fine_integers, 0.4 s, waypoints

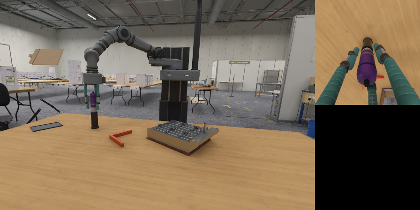R 491 -440 894, 1 -1 -100, -98 -21 -1, 50. Base. Camera 1295 104 1086, -96 -18 -19, -19 98 2
49066,-44034,89389,24373,-19792,266,4954,0,0,0

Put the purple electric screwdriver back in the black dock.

49126,-43984,89897,24304,-19734,252,7097,0,-4,0
